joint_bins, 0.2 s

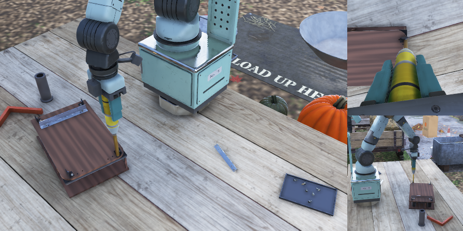R joints -15 24 1 118 1 37 21, 398 86 242, 0 2 -100, 9 100 2, 35. Camera 835 708 871, -56 -51 -66, -67 75 -1

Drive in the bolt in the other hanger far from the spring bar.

128 128 128 128 128 128 128 0
